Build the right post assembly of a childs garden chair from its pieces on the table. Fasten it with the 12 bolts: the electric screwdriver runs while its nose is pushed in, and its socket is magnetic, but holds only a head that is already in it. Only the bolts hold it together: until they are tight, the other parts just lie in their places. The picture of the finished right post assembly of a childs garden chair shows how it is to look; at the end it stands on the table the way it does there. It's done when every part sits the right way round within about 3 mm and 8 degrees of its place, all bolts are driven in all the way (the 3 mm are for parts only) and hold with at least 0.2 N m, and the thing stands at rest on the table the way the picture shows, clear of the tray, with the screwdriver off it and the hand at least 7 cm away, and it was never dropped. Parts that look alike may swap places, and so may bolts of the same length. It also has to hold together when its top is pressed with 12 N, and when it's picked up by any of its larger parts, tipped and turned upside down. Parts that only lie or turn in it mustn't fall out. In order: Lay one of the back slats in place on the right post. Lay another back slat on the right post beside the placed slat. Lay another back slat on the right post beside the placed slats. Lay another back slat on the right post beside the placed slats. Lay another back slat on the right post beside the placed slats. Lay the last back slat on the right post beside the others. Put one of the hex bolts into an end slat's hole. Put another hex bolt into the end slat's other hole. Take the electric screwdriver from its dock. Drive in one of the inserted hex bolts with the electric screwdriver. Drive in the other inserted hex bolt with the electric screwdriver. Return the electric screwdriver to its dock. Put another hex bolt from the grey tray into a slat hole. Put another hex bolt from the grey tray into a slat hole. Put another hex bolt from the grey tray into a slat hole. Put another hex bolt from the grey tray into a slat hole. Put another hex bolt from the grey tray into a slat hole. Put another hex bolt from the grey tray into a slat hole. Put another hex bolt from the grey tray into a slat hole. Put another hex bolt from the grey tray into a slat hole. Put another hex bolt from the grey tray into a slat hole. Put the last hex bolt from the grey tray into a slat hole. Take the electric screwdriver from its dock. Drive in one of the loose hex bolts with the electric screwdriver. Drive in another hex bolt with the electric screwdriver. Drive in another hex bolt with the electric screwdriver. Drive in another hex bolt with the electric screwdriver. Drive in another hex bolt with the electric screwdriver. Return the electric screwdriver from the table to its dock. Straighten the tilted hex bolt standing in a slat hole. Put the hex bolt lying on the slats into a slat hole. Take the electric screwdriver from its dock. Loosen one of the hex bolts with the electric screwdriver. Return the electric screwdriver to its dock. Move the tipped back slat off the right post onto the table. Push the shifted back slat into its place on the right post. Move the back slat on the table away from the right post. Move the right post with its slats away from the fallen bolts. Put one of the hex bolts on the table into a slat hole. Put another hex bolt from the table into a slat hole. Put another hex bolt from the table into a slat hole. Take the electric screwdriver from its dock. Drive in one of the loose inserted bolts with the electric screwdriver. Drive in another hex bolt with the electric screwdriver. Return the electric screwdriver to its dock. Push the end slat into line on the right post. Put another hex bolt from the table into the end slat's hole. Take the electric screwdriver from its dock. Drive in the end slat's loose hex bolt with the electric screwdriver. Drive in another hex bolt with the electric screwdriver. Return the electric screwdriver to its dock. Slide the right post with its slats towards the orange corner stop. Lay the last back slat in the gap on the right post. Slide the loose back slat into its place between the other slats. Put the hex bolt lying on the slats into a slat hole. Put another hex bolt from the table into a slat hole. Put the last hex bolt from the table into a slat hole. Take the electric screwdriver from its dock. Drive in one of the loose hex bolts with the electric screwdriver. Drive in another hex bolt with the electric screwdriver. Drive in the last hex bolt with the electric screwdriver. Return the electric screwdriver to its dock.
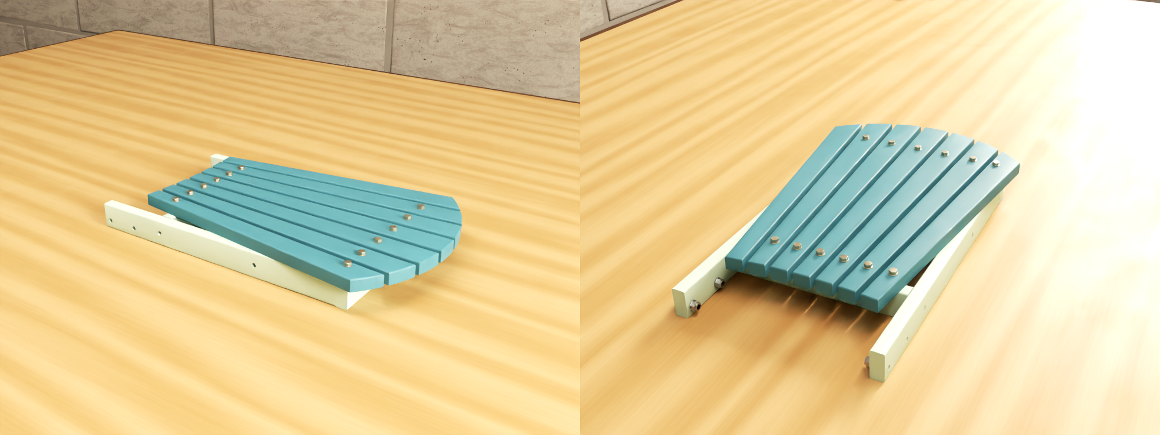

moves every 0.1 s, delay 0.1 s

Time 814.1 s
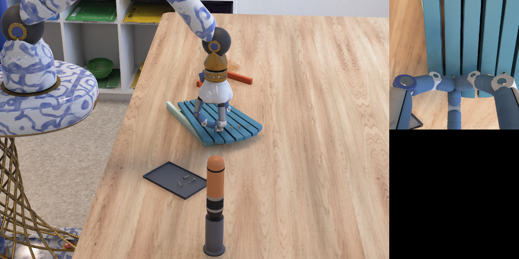C529 R515714638499600500599501485000t500493632i507504633m494504633e457594648

R500497500
R500495500
R500495499
R501496497
R501497496
